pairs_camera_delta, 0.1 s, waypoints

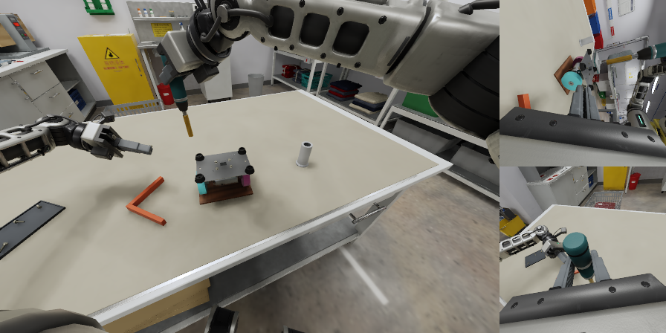R -164 -195 360, -73 6 68, 54 -56 63, 30. L -290 -47 469, 95 20 22, 28 -29 -92, 3. Base. Head 13 42. Camera 420, 0 -75 -67

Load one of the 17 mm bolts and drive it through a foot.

R: position x=+0 y=-1 z=-1 rotation rx=-0.1 ry=+0.3 rz=+0.3 grip=-10 | L: position x=+23 y=-7 z=+4 rotation rx=+16.1 ry=+8.1 rz=+2.8 grip=-3 | base forward=+0 left=+0 turn_left=+0.0 | head pan=-0.1 tilt=+0.0
